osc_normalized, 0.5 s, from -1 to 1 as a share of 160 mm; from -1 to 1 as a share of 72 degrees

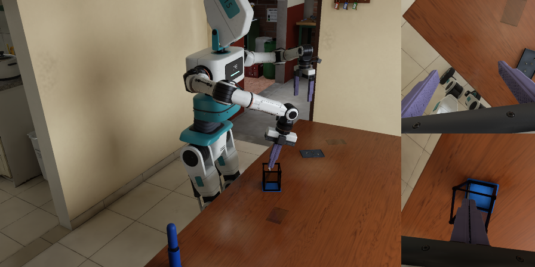R 450 -272 872, -23 -14 -96, 87 41 -27, 0. L 411 321 1001, 0 0 -100, 81 -59 0, 110. Base. Camera 957 -1672 1700, -48 78 -41, 86 51 -5

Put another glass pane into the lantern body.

[-0.008, -0.011, -0.008, -0.006, 0.001, -0.001, 1.00, 0.000, 0.000, 0.000, 0.000, 0.000, 0.000, -0.72, 0.000, 0.000, 0.000]
